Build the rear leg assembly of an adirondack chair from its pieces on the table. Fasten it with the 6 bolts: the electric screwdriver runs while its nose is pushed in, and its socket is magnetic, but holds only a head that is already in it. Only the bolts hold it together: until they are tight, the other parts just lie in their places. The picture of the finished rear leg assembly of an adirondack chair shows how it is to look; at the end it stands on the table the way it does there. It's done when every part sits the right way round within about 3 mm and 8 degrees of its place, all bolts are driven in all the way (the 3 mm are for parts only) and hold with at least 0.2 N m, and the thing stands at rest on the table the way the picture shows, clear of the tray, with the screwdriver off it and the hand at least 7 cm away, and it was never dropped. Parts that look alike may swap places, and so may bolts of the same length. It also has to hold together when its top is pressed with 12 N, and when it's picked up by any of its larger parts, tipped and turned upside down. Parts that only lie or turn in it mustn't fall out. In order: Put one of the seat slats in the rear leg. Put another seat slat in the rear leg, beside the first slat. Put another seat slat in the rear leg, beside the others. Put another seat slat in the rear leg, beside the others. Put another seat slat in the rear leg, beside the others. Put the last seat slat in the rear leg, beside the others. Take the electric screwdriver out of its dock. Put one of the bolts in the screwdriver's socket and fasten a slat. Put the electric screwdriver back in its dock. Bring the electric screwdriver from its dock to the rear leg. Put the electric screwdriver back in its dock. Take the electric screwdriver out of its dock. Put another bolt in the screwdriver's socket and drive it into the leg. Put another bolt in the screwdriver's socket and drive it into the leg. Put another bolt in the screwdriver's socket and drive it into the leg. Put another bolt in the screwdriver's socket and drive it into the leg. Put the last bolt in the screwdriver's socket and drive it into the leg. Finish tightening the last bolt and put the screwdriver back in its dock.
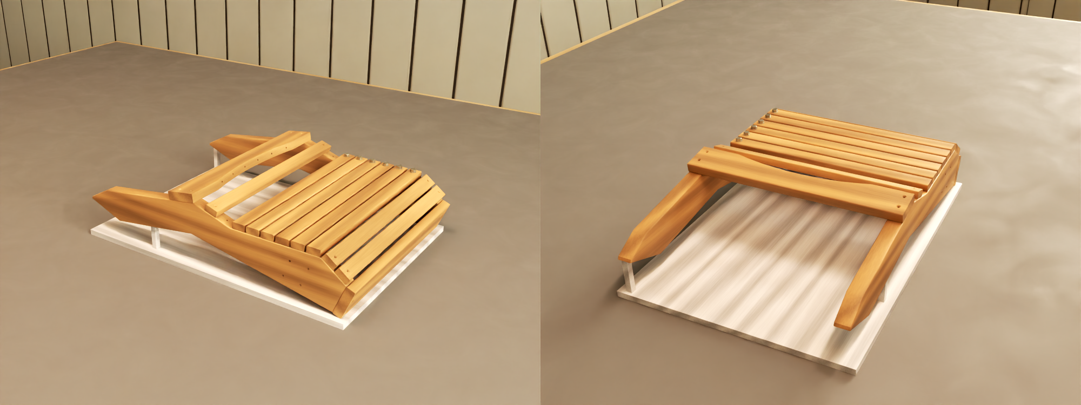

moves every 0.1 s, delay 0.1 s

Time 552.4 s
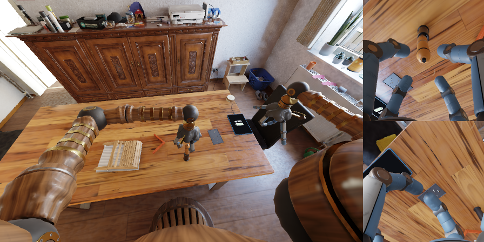C552 R639670377501600501403501476009t500485663i646500658m500514663r354500658e666592275 L510684351500600500405500468070t500545679i544500679m500456679r455500679e407606335

L500514501498500500500
L500520502498500500500
L499525501499500500500e506510498
L498528499
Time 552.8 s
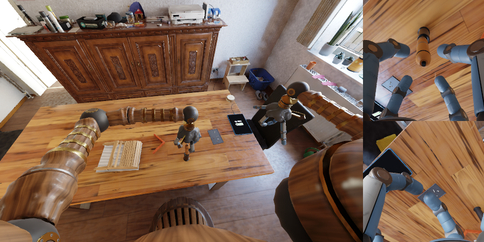C552 R639670377501600501403501476009t500485663i646500658m500514663r354500658e666592275 L511690352500600497405499468070t500545679i544500679m500456679r455500679e409610335

L498529498500500500500
L498530498
L499530498e505513495
L498529498
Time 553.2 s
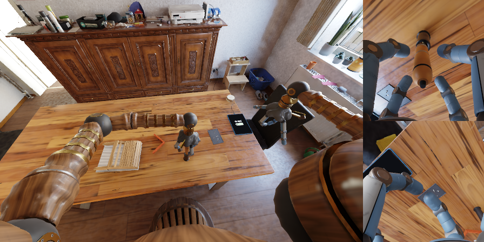C552 R639669377501600501403501476009t500485663i646500658m500514663r354500658e666592275 L510703352499600496405498468070t500545679i544500679m500456679r455500679e410615332

L499527498
L500525498
L500518498
L500511499
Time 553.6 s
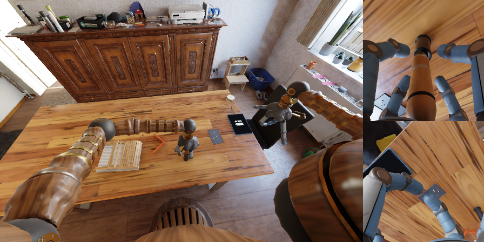C552 R639669377501600501403501476009t500485663i646500658m500514663r354500658e666592275 L510717351499600496405498468070t500545679i544500679m500456679r455500679e412622330

L500505499
hold
hold
hold
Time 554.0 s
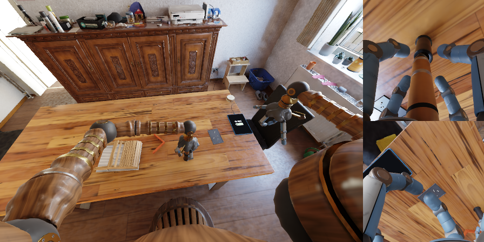C552 R639670377501600501403501476009t500485663i646500658m500514663r354500658e666592276 L510718352500600497405499468070t500545679i544500679m500456679r455500679e413622330

R499499499
L499505497
L499506497e503500501
L499507497
L499508497
